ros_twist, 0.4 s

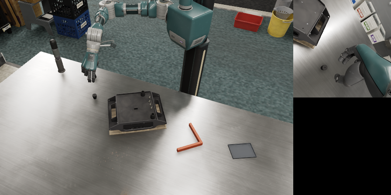R 622 -80 148, 10 -13 -99, 66 75 -3, 36, tips 15 21 124, 24 72 125, 7 72 125, -10 40 66, -21 39 60. Base. Camera 1004 898 1010, -43 -56 -71, -80 60 1

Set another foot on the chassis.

twist: {linear: {x: 0.053, y: 0.012, z: -0.075}, angular: {x: -0.02, y: -0.09, z: -0.61}}
gripper: {position: 0.036}
thumb: {thumb_x: 0.000, thumb_y: 0.000, thumb_z: 0.000}
index: {index_x: 0.000, index_y: 0.000, index_z: 0.000}
middle: {middle_x: 0.000, middle_y: 0.000, middle_z: 0.000}
ring: {ring_x: 0.000, ring_y: 0.000, ring_z: 0.000}
little: {little_x: 0.000, little_y: 0.000, little_z: 0.000}
cmd_vel: {linear: {x: 0.000, y: 0.000}, angular: {z: 0.000}}
